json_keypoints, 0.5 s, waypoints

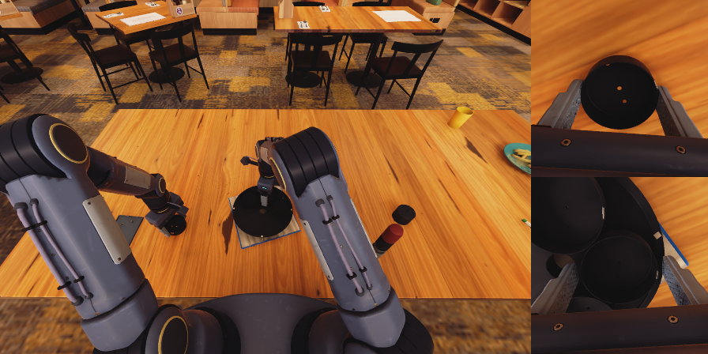R 532 -10 50, 1 0 -100, 95 -30 1, 87. L 417 325 20, -1 -1 -100, -89 46 0, 73. Base. Head 0 50. Camera 50 2 728, 64 0 -77, 0 -100 0
{"right": {"points": [530.9, -9.3, 170.3, 480.9, 6.5, 49.9, 582.5, -25.7, 50.7]}, "left": {"points": [417.5, 325.9, 139.8, 375.6, 346.2, 19.9, 457.9, 303.8, 19.7]}, "base": [0.0, 0.0, 0.000], "head": [0.001, 0.878]}

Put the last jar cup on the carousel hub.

{"right": {"points": [530.4, -13.2, 206.3, 483.6, 1.5, 85.9, 578.7, -28.3, 86.6]}, "left": {"points": [417.2, 322.6, 170.4, 379.2, 340.9, 50.7, 453.5, 304.3, 50.2]}, "base": [0.0, -0.2, 0.000]}
